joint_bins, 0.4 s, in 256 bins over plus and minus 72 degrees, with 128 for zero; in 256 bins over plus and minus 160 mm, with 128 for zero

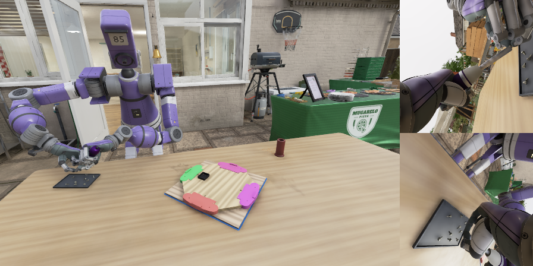R joints 101 77 -95 111 124 -42 -153, 458 -215 46, 68 40 -62, -68 66 -32, 0, tips 18 39 106, 20 52 108, 6 44 67, -10 41 59. L joints 55 6 -52 104 -21 -39 2, 563 -125 106, 83 -6 -56, -31 78 -55, 0, tips 36 -65 102, 19 -36 71, 6 -35 70, -9 -31 65. Torso joints 356. Base. Camera 1214 188 464, -92 17 -36, 19 98 -3

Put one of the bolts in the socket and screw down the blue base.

132 126 127 129 120 125 141 0 128 128 128 128 128 128 128 128 128 128 128 128 128 128 128 128 128 128 128 0 128 128 128 128 128 127 127 128 128 128 128 128 128 128 128 128
